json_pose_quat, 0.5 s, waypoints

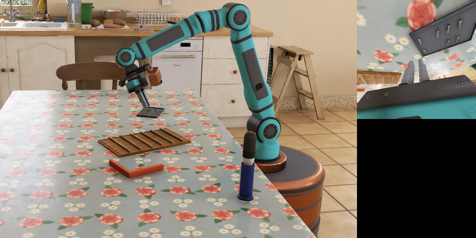R 689 -182 822, -19 44 -88, -91 -41 -1, 12. Base. Camera 1954 1412 1395, -65 -70 -30, -74 67 3
{"arm": {"position": [0.689, -0.182, 0.822], "rotation": [0.139, -0.814, 0.525, 0.208], "gripper": 0.012}, "base": [0.000, 0.000, 0.000]}

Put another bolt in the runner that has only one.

{"arm": {"position": [0.640, -0.230, 0.821], "rotation": [0.177, -0.813, 0.452, 0.321]}}
